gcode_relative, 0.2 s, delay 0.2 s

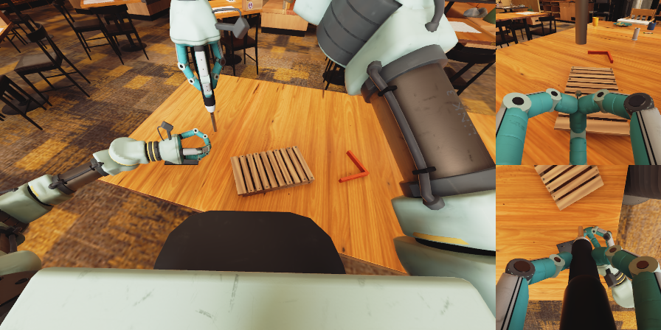R 478 111 385, 0 1 -100, -71 71 1, 22, tips 0 -16 146, 22 12 146, -13 8 146. L 466 134 189, 32 -93 -17, -79 -36 50, 0, tips 0 7 132, 7 -5 132, -7 -4 132. Base. Camera 99 6 592, 58 1 -81, 2 -100 0

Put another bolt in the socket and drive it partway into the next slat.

T1 G91 G1 X-0.3 Y-0.8 Z-9.4 A0.0 B0.0 C0.0 S7.2
T2 G91 G1 X-0.2 Y-0.5 Z-0.5 A0.0 B0.0 C0.0 S0.2
T2 M100 (thumb) 0.0 -1.0 0.0
T2 M100 (index) -2.0 0.0 -1.0
T2 M100 (middle) 1.2 1.1 -1.0
